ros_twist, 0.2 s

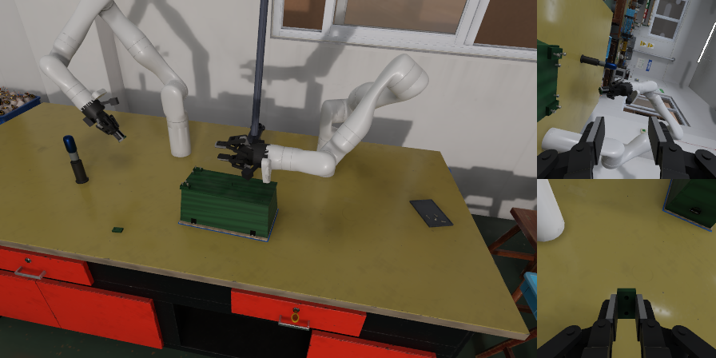R 273 -482 179, 0 63 -78, 95 26 20, 17. L 450 -5 277, -5 -100 -5, 23 -6 97, 44. Camera 1310 262 809, -81 -11 -58, -17 98 5

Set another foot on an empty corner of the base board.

right_twist: {linear: {x: 0.095, y: 0.204, z: 0.072}, angular: {x: 0.48, y: 0.36, z: -0.36}}
right_gripper: {position: 0.000}
left_twist: {linear: {x: -0.023, y: 0.010, z: 0.038}, angular: {x: -0.13, y: 0.99, z: 0.21}}
left_gripper: {position: 0.044}
